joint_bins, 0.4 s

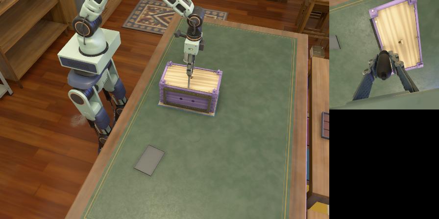R joints -1 30 2 98 -1 54 3, 530 25 1053, -2 0 -100, -2 100 0, 30. Torso joints 447. Base. Camera 738 -1001 2000, -20 60 -77, 95 31 -1

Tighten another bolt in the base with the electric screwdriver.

128 129 128 128 128 128 128 0 128 128 128 128
